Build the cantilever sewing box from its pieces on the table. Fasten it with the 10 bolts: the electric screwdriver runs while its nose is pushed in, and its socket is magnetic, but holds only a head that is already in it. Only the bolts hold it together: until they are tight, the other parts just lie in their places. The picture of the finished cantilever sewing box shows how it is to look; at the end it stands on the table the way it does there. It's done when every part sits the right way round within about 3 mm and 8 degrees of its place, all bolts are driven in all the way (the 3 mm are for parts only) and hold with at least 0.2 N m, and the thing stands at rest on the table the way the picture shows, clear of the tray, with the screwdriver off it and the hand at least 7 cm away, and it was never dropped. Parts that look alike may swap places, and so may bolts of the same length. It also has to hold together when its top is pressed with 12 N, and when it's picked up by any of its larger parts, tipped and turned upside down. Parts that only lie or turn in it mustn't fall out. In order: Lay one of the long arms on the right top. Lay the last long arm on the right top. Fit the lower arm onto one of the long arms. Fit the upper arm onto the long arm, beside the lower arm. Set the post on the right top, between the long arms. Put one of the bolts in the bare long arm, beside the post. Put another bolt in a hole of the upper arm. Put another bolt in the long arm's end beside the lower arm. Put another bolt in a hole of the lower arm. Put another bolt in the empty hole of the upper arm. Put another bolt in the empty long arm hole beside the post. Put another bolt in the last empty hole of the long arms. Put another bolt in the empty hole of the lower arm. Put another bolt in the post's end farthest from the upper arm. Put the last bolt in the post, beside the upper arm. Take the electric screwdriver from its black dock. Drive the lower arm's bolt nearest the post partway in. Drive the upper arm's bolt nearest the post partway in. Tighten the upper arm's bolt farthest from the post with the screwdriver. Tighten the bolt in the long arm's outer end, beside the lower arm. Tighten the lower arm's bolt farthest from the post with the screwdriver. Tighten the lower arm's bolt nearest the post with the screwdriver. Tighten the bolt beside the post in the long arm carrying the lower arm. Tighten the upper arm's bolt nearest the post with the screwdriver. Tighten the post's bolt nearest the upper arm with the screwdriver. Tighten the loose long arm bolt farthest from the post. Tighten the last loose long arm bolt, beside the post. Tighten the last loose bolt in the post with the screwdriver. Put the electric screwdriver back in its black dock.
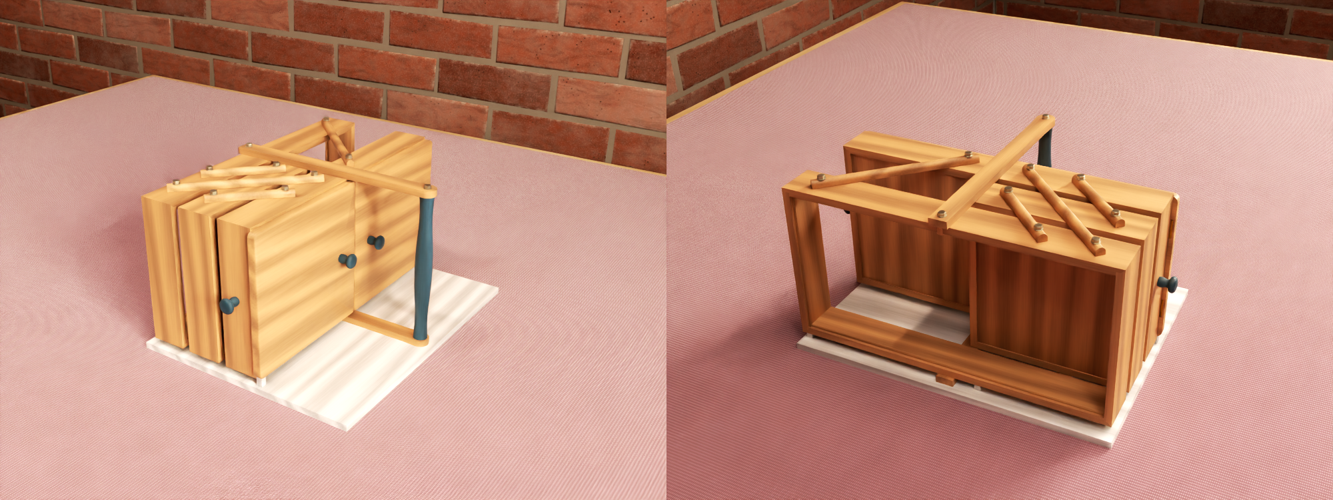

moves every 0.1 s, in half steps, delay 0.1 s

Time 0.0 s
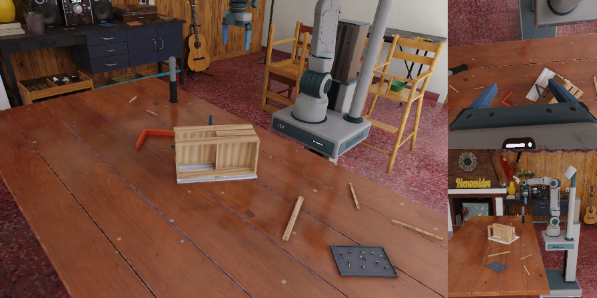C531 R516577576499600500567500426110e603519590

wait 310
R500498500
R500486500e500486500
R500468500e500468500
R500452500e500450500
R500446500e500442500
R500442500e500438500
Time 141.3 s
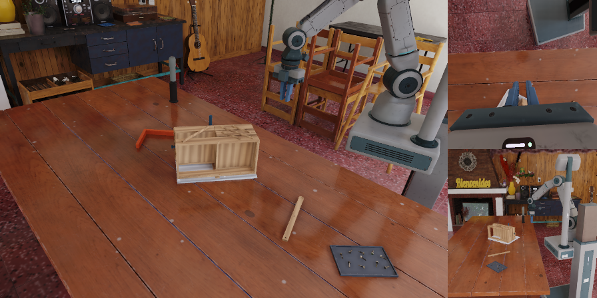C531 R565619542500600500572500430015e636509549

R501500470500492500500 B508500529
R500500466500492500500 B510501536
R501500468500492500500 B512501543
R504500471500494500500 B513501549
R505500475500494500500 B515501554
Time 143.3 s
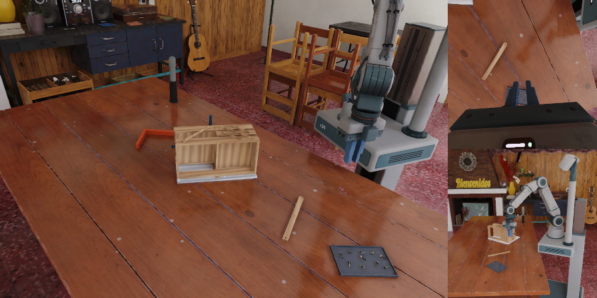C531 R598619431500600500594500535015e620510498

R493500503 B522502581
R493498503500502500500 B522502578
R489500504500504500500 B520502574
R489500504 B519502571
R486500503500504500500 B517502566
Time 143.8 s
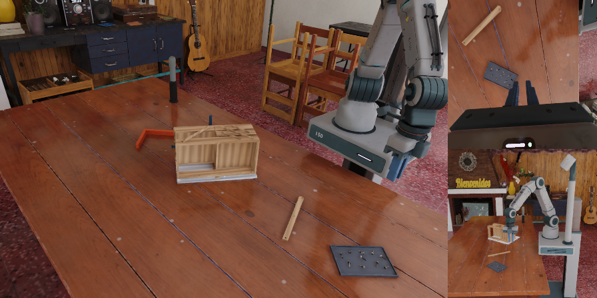C531 R619619414500600500581500558015e623510486

R482498503500504500500 B516502561
R479500501500506500500 B515502555
R477500502 B513502548
R475500503500506500500 B511502542
R474500503500506500500 B509502535
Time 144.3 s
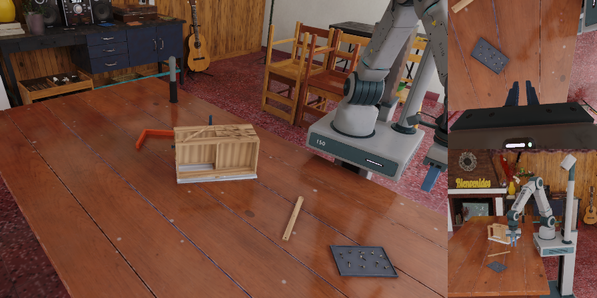C531 R634619406500600500571500571015e627509478

R475500501500506500500 B508501530
R474500499500506500500 B506501522
R472500500500506500500 B504501515
R469498503500508500500 B501501508
R471498502500508500500
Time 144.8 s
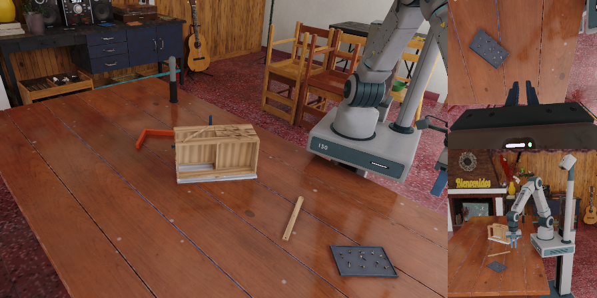C531 R635619403500600500569500572015e626509475

R477500502
R485500501500502500500
R492500501
R496500501500502500500
R498500501
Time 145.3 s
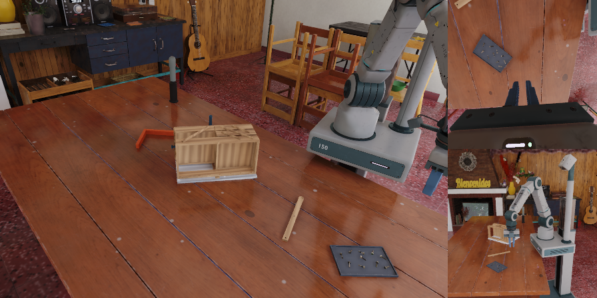C531 R631619404500600500571500570015e626509475

R497500499
hold
R498500501
hold
R500500500 B500500500
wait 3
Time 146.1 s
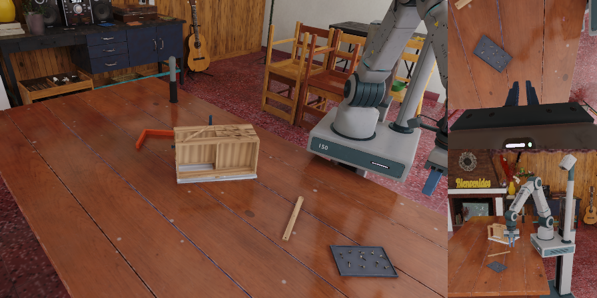C531 R631619404500600500572500570015e626509475

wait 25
R500496500
R498484501
R490476502500504500516
R465494502503516503500
R437522502507528506500
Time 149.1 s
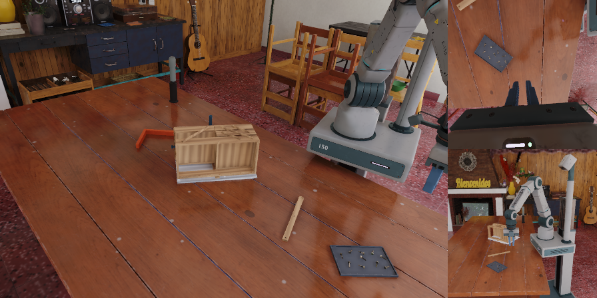C531 R630616404500600500573500568031e625509477

R418542503508534505500
R410546504508536505500
R408544506508538505500
R410544506510538505500
R413544507510538505500
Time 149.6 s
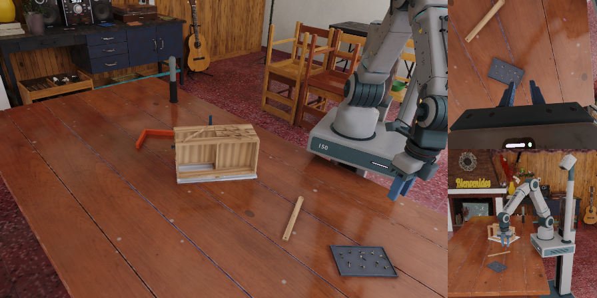C531 R609626405496600508590500543031e619514467

R411546507510538505500
R411548507510538505500
R413548507510538503500
R415548506510538503500
R413546507511536500500
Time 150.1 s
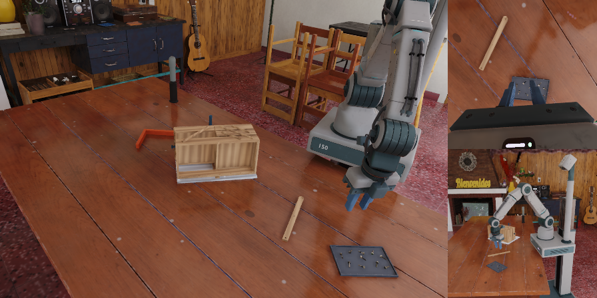C531 R586638406498598519599500510031e610523456

R412546505511536500500
R410546506511538500500
R413548507510538498500
R415548506510538498500
R419546505510536498500
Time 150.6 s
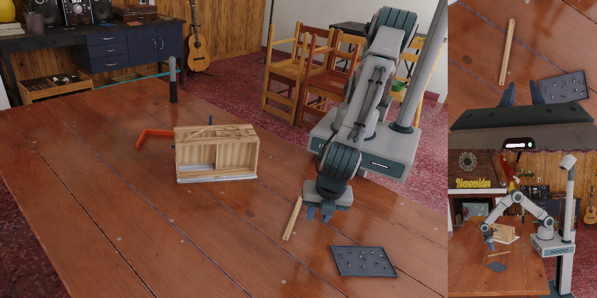C531 R564650408506596528597500477031e596539446

R426540502507532497500
R449534502506522498500
R471528502502512499500
R491516499
hold
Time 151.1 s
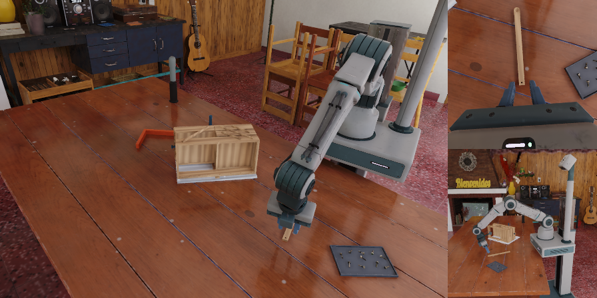C531 R550659409514594531590500457031e587550443

R500500500500500500500
hold
hold
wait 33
R501502502500500500497
R501510504500500500508
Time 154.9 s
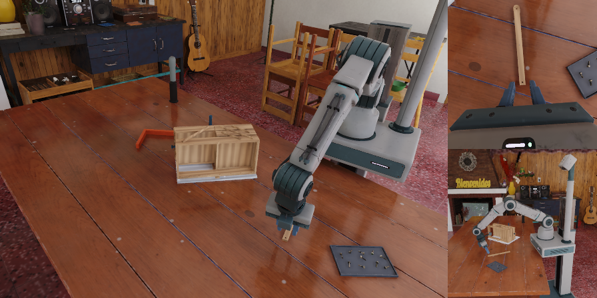C531 R550660409514594531590500457029e587550443

R501520508500500500508
R504530511
R505532513500502500497
R506528511
R503518507
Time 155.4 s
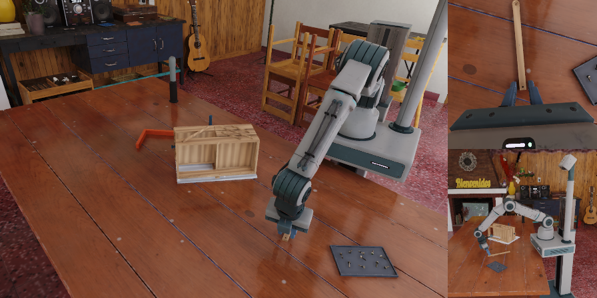C531 R551666411514594531590500457024e586552442

R501512504
R501508502
R503506501
R502504499500498500503
hold
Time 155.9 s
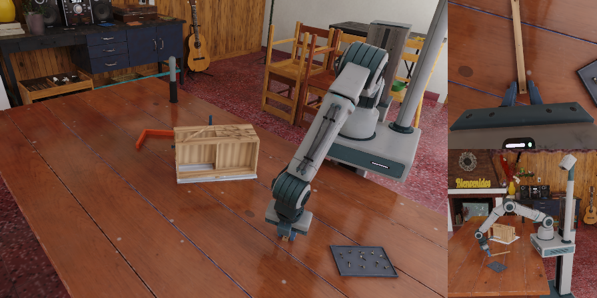C531 R551668412514594531590500457027e586553442

R500502500500500500497
hold
R501500502500500500497
hold
R498500501500500500497
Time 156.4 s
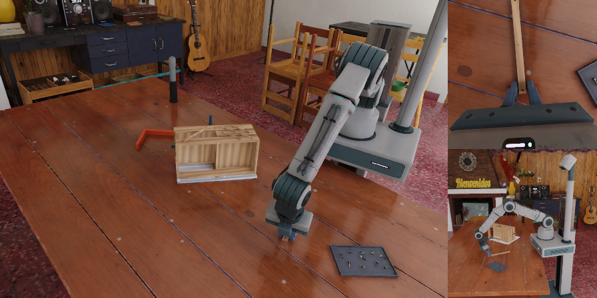C531 R552668412514594531590500457021e586553442

hold
R498500501500500500497
R500500500
R502500499500500500497
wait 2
R500500500500500500496
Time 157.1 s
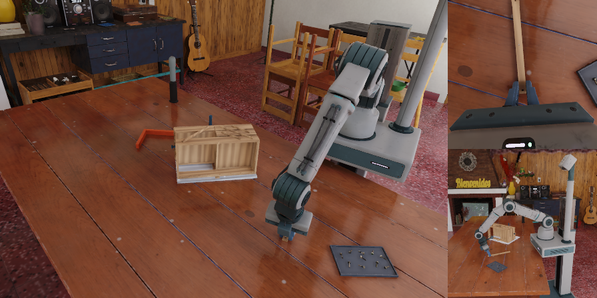C531 R551668411514594531590500457015e586553442

R500500500500500500508
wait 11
R500498500
R498488501
R498472501498502501500
R496450500491506505500
R494436496482510509500
R492434496475514514500e525424540
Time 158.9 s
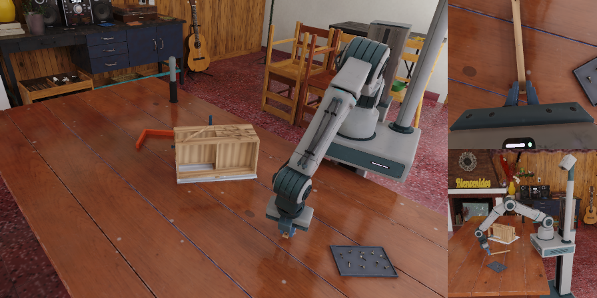C531 R551661411513596527589501455015e588545446

R490438497471518515500
R490442495472518517500
R488444496473518519500
R490444497472518521500
R490446497472516521500
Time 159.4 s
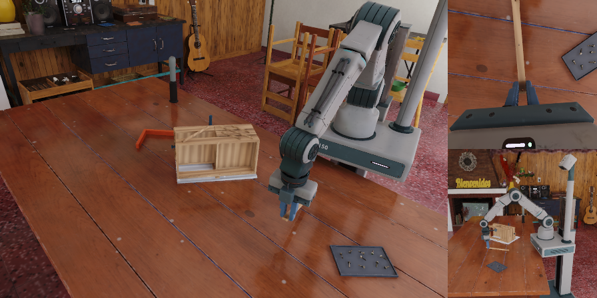C531 R548646410500600501581500442015e595527458

R489448498472514521500
R487452494472514523500
R490452495472514523500
R492454495475514524500
R488454496475512524500
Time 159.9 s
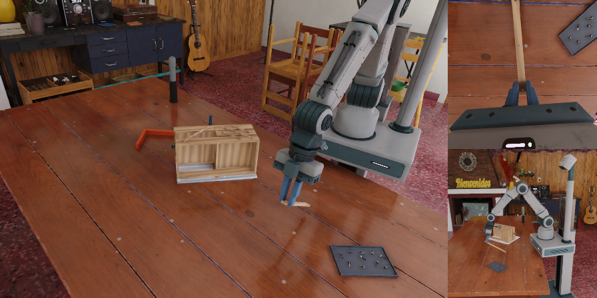C531 R546633409480595478573500432015e604516469

R490454495476512526500
R488458496474512527500
R490462495474512529500
R490470495476510528500
R489474493476508528500
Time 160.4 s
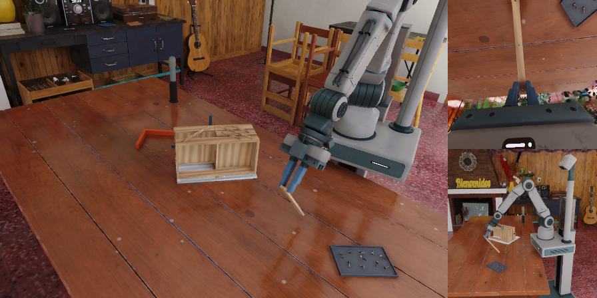C531 R543622408456581461565500424015e614511473

R487480494477508530500
R488484496475508531500
R490486495477506530500
R489486498477506530500
R488488496478506532500
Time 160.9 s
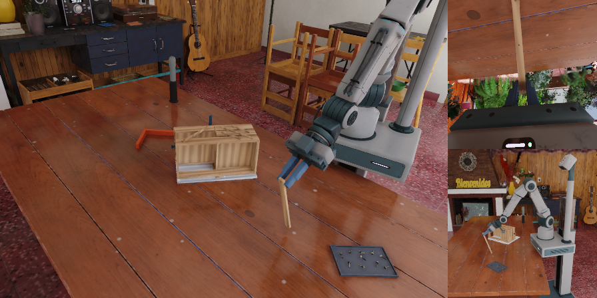C531 R540618407435558450561500420015e619513468

R490492495478506532500
R490498495478506532500
R490506497478504532500
R492512496478502532500
R492518496478500532500
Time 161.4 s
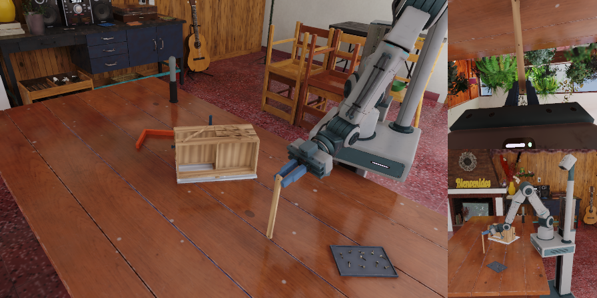C531 R537617406421527445557500418015e620524453

R490522497478500532500
R492524496479500529500
R495518498485500523500
R500512500490500514500
R509512507
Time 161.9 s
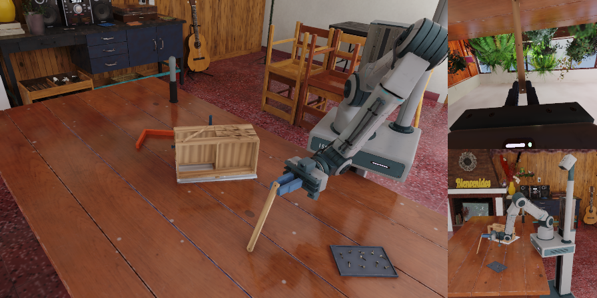C531 R536622405418499443557500418015e618542438

R521518516501500497500
R543530529508500488500
R558540540514500480500
R558546540518500474500
R545544535520500469500
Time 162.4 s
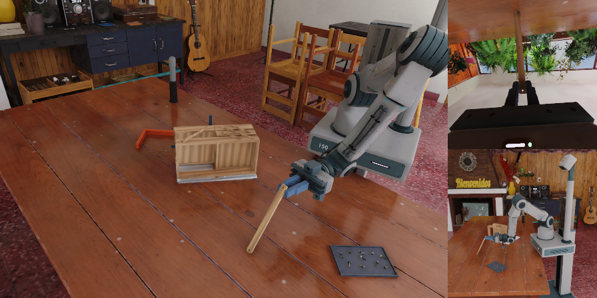C531 R545629412418508443557500418015e621540439

R535540525522500468500
R531536520522502468500
R528534517522502468500
R525532516524502468500
R523532517524502468500
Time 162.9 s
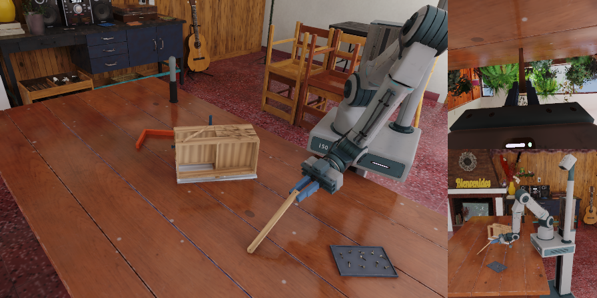C531 R554638418424539448556500417015e621529448

R521532516524502468500
R518532515523504470500
R518530513523504470500
R517532511525504469500
R515532512525504469500
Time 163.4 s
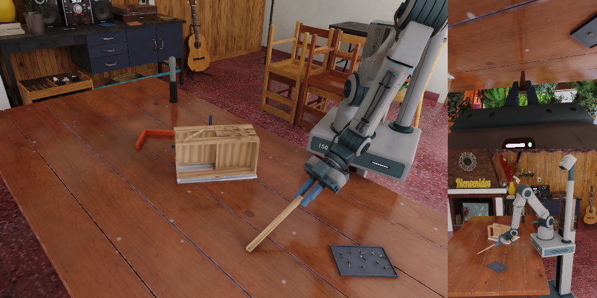C531 R559646421437567461554502416015e620522455

R512532510526504471500
R512532508526502471500
R511532507526502471500
R509530507526504471500
R509530507526504471500
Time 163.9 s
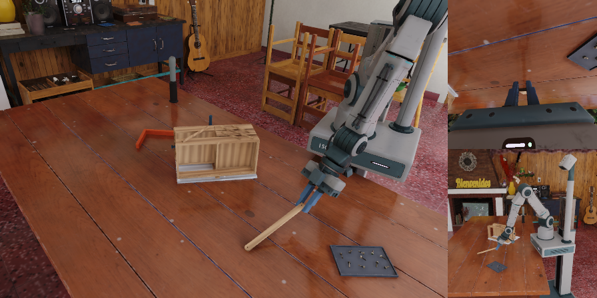C531 R562655424456588480553508416015e620524454

R510528505526502473500
R508532505526502473500
R508532505526502473500
R507532506526502473500
R504530505525500476500
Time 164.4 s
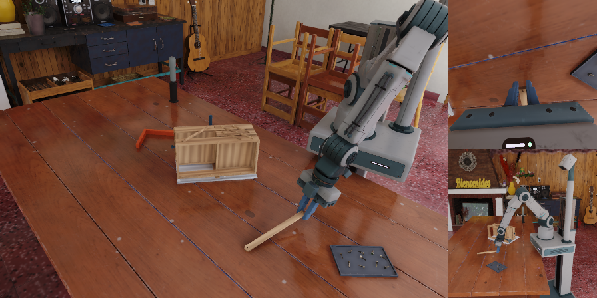C531 R564662425478597502554514417015e619532445

R503524503519500482500
R501516502510500488500
R500510500504500494500
R500510500
hold
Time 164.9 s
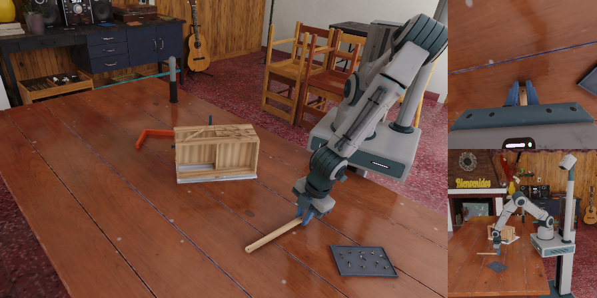C531 R565667426490598514556518419015e616538441

R500502500
hold
hold
hold
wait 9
R500500500500500500515
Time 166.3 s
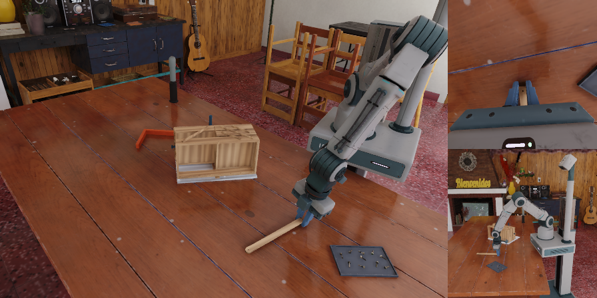C531 R565668426489598514556518419015e616538441

hold
hold
hold
R500496500
R500486500
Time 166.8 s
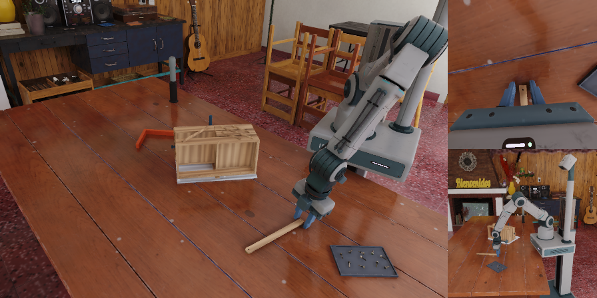C531 R565668425489598514556518419030e616538441

R495472498
R480464486503500503500
R460462472508500504500
R439468457511500507500
R423472448512500508500
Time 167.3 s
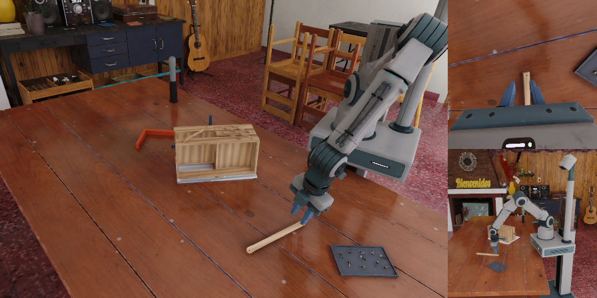C531 R557660420487597518555522420030e617538440

R417472443512500508500
R420472445512500508500
R426480451509500507500
R440492458507500506500
R461510476
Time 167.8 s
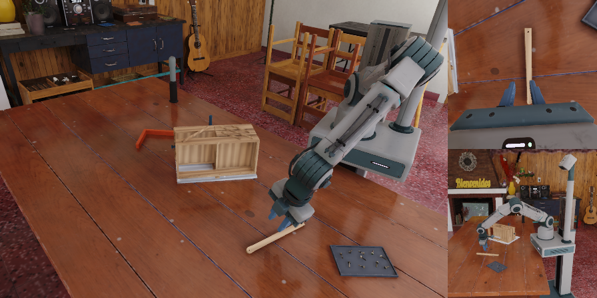C531 R538654407481594527553533422030e610551434

R484520491503500501500
R497518499
hold
hold
hold
hold
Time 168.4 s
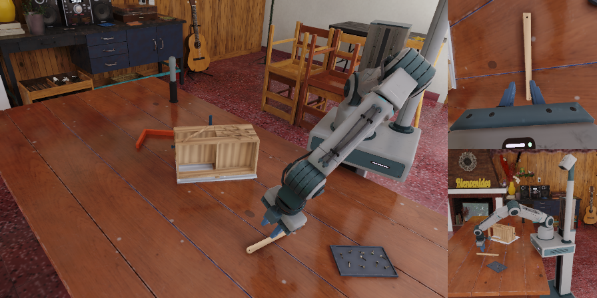C531 R536657406480594528553534423030e609554432

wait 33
R500502500500500500493
R501514497500502500500
R500526496500504500500
R500538494500504500500
R500540494500504500500
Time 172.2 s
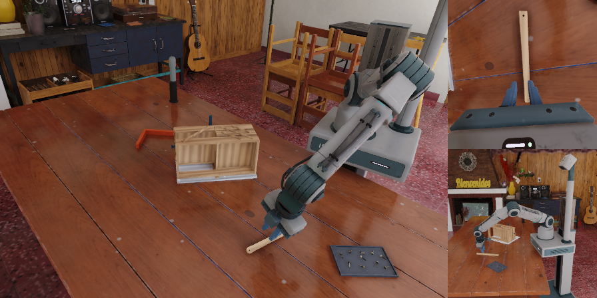C531 R536662405481594529552534422023e608558431

R499534496
R497522499498502501500
R497512503
R500508504
R499506503
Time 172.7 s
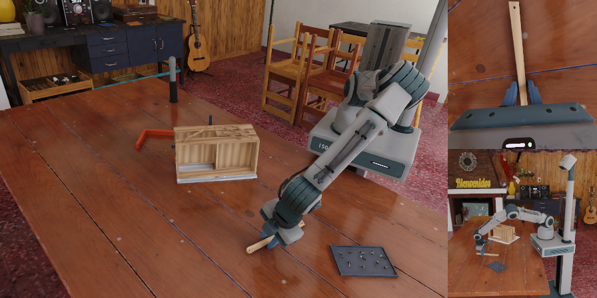C531 R536667405481594528550534420023e606561430

R499506503
hold
hold
R499504503502500499477
hold
hold
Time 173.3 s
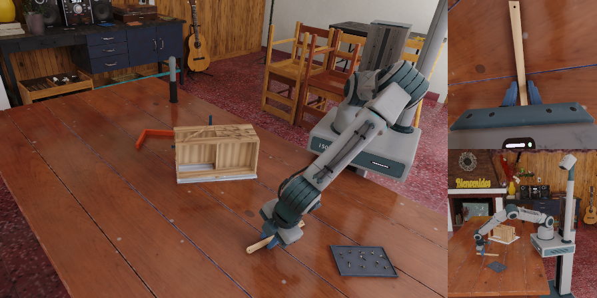C531 R536667405482594528550534421014e606562430

R500502500
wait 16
R500500500
R500488500
R499474503498502501500
R497456514498512501500e508474510
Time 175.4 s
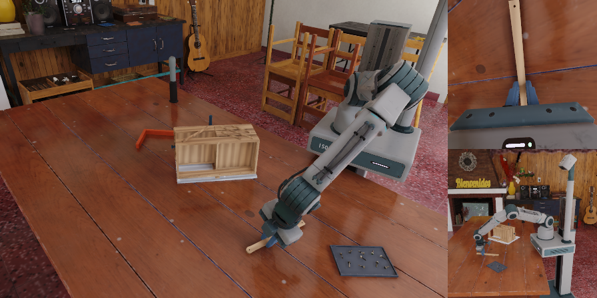C531 R536666405482594529550534421014e606560430

R492448531497524499500
R484450549495532498500
R477454564495536498500
R475456571495538498500
R475454571493538498500
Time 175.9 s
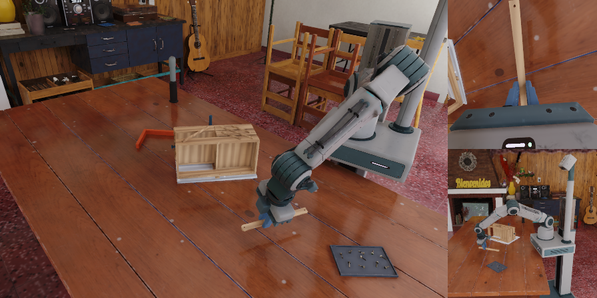C531 R532654416489595529530530410014e604550436

R473452572493538498500
R471452572493538498500
R475454571495538498500
R477456570494538500500
R479456570494538500500e487470528
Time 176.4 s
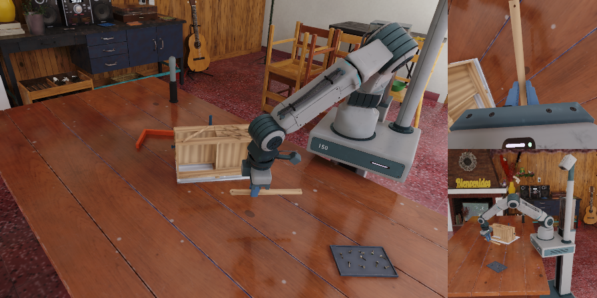C531 R526643434499597524499524403014e598540445

R479456570494540500500
R476454569494538500500
R475454569494538502500
R475454571494538502500
R475456569494538502500
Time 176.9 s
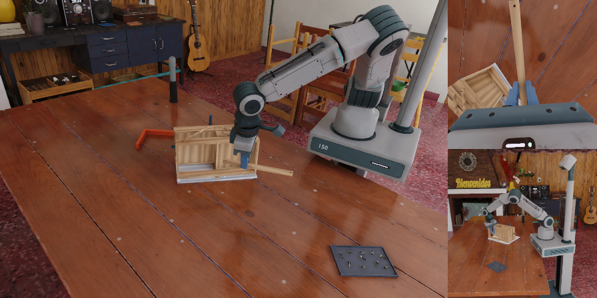C531 R520631452505598518466519408014e594533453

R471458571494538502500
R469464571495538504500
R470472573495538504500
R468480576496538506500
R468490580496538506500
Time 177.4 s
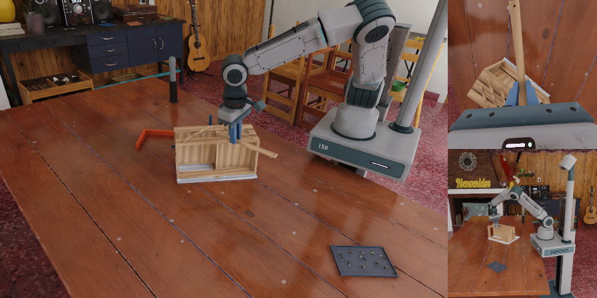C531 R513622470507599510437513424014e588529461

R469496582496538506500e467504521
R469498582496538506500
R466500581496538506500
R464500582498538505500
R464500582498538505500
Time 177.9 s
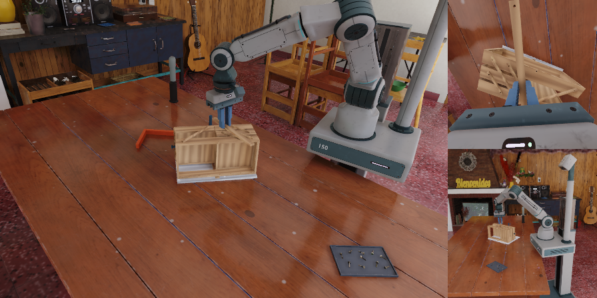C531 R504621491505600504414507449014e579530467

R467500583498538507500
R471502583498536507500
R477510570498534507500
R483520551498530507500e472518510
R491528527500518504500
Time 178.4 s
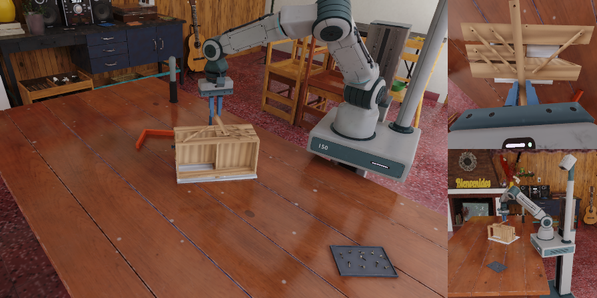C531 R497622511501600501402501479014e570533473

R497530510501508502500
R500520500
R500508500
hold
hold
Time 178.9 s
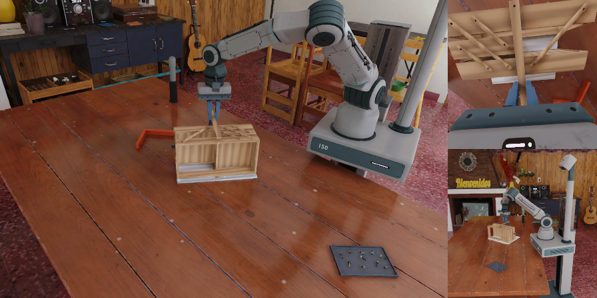C531 R496627513500600502401500485014e568535473

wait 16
R500502500
R497508499
R497514497
R499512496
R501506497
R504502499
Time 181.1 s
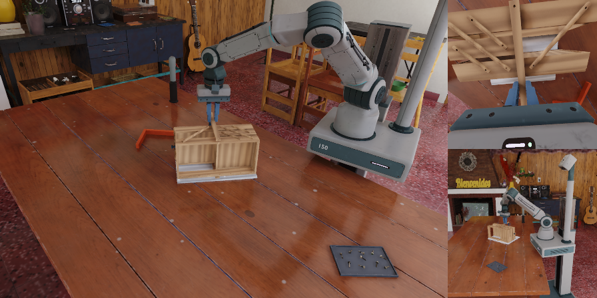C531 R496629513500600502401500485014e567536473

hold
R504502499
hold
R504500500
hold
